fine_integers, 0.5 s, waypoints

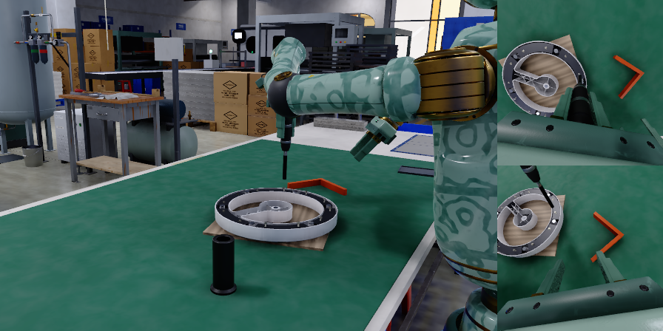R 489 -133 136, 45 45 -77, 71 -71 0, 60. L 594 62 205, 0 0 -100, 0 -100 0, 29. Base. Camera -213 941 417, 71 -66 -25, -67 -74 1
48873,-13260,13604,-25236,-10396,-9132,6001,59370,6242,20475,-31409,21,9,2927,0,0,0

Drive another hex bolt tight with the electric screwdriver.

48863,-13257,13603,-25242,-10402,-9133,6001,59184,6400,18205,-31413,17,23,1933,-1,2,0
